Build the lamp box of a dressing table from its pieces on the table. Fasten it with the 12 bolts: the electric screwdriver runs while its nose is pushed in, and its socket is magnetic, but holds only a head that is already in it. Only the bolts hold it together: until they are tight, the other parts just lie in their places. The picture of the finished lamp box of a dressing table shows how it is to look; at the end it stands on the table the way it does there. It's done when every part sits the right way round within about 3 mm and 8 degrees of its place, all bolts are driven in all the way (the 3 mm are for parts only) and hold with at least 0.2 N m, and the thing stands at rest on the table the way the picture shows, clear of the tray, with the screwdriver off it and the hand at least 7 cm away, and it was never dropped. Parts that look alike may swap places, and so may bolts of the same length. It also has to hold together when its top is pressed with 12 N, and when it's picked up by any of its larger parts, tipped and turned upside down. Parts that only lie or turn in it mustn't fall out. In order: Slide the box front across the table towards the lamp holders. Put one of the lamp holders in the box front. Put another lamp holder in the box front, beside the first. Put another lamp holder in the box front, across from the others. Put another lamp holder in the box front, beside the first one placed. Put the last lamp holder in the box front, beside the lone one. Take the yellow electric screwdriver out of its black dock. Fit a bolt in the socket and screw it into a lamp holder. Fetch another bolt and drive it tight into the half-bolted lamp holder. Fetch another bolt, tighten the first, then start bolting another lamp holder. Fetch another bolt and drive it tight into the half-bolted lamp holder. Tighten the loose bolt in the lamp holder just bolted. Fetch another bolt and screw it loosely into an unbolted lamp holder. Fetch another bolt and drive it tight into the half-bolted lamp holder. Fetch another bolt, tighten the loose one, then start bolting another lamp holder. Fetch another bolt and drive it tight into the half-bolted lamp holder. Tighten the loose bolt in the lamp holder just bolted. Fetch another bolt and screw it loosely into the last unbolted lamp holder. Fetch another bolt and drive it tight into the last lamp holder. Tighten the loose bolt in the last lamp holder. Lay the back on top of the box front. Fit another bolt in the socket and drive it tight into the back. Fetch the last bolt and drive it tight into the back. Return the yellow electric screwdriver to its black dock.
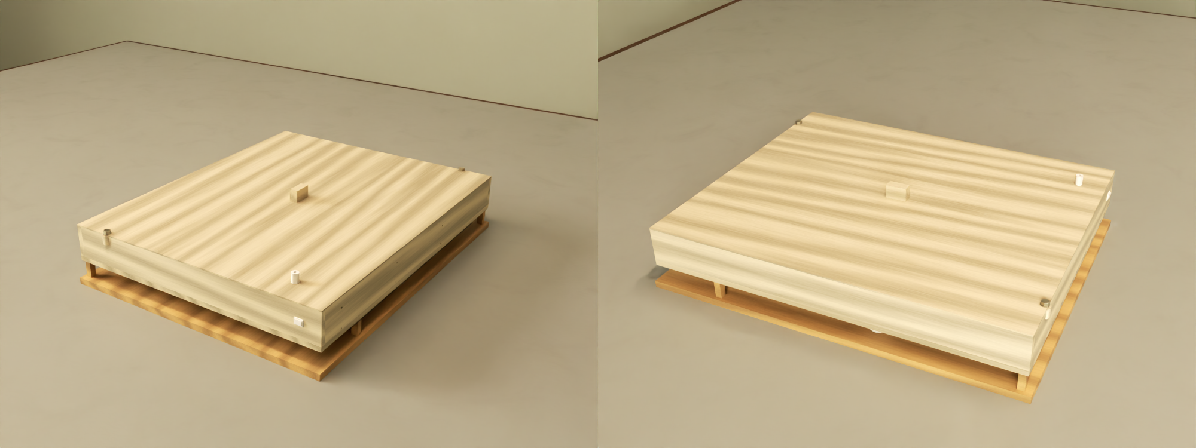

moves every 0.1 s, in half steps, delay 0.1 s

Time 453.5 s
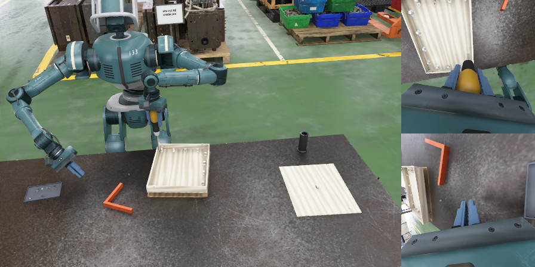C533 R361742553558580488419556480005e286676618 L449698585501600500406501535036e517653613

R421508491543570534500 L586504551
R421506491539572534500 L584504550
R420506490533572535500 L577504547
R421506488526572536500 L557510534
R426506491520570535500 L536518521
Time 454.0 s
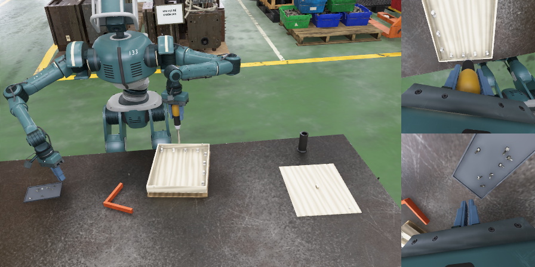C533 R339743550524597496418523553005e286670614 L472699598501600500406501535036e533653639

R446504492513554527500 L517522511
R465502493506536519500 L504518505
R483502498502518510500 L499510502
R496500500
hold
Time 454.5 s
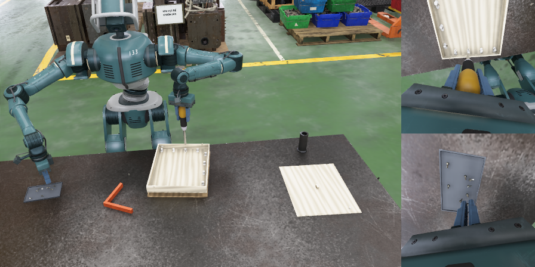C533 R326744548502600500446501584005e289670611 L476704601501600501406501535036e536653646

hold
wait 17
L500500500
L499502502
L501506503
L500508504
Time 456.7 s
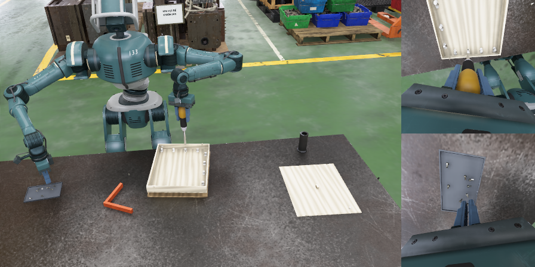C533 R326744548502600500446501584005e289670611 L476704602501600501406501535036e536653646

L500508504
L498508504
L499508502
L501510503
L502510501
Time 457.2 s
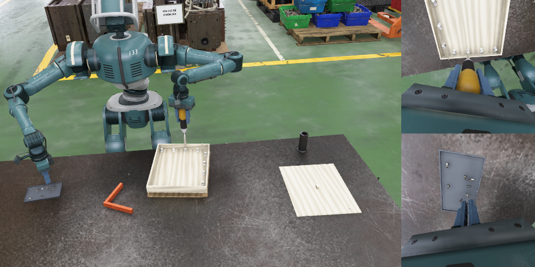C533 R326744548502600500446501584005e289670611 L476707602501600501406501535036e536654647

L500510500
L500508500
L499506502
L499504502
L499502502
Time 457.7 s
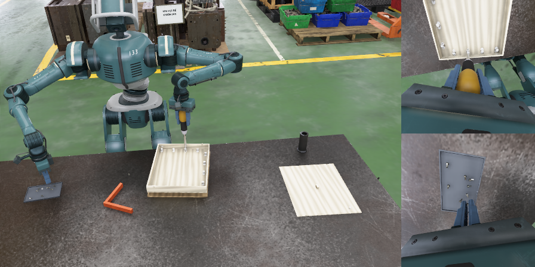C533 R326744548502600500446501584005e289670611 L476710603501600501406501535036e536655647

hold
L502500501
hold
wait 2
L498500499
L497500501
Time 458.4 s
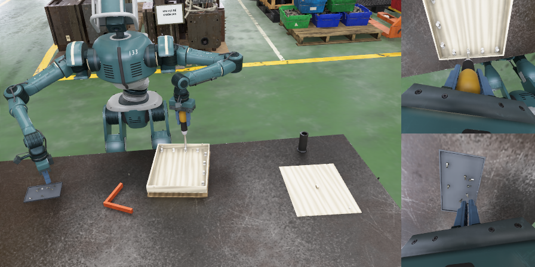C533 R326744548502600500446501584005e289670611 L476711603501600501406501535036e536655648

hold
hold
hold
L502498501
L504500500
hold
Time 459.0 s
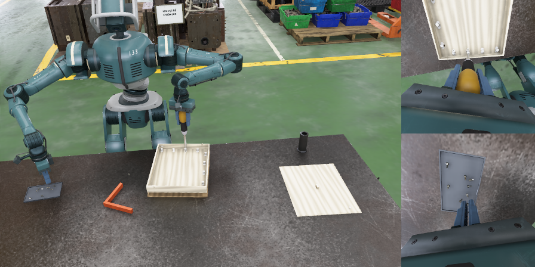C533 R326744548502600500446501584005e289670611 L476711603501600500406501535036e536655648

L502498501
L499496502
L497496501
L496498500
hold
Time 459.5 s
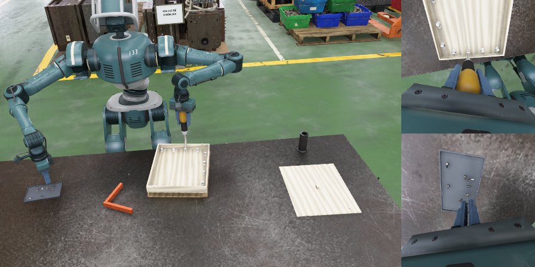C533 R326744548502600500446501584005e289670611 L476711603501600500406501535036e536655648

L498498499
hold
hold
L503498499
L503500499
hold
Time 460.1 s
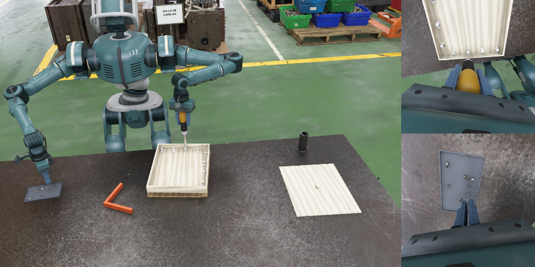C533 R326744548502600500446501584005e289670611 L476711603501600501406501535036e536655648

L500502500
L500504500
L502506501
hold
L500498500
hold
